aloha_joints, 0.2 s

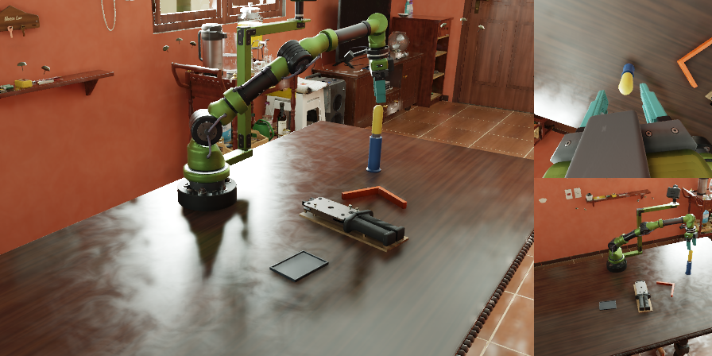R joints -47 51 43 38 -69 109 7, 281 512 251, 8 14 -99, 51 -86 -8, 60. Camera 1021 -1156 658, -54 76 -36, 82 58 1
[-0.819, 0.885, 0.757, 0.668, -1.207, 1.903, 0.119, 0.63]

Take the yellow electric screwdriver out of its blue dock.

[-0.816, 0.884, 0.758, 0.679, -1.204, 1.893, 0.136, 0.59]
